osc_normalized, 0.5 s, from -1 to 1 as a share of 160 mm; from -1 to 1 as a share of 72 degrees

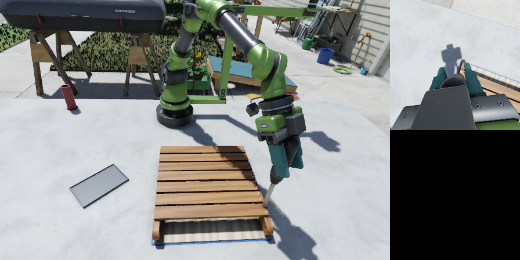R 531 252 222, 46 27 -84, 50 -86 0, 38. Camera 838 10 551, -80 8 -60, 7 100 5

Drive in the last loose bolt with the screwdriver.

[-0.001, -0.004, -0.036, 0.000, 0.000, 0.000, 1.00]
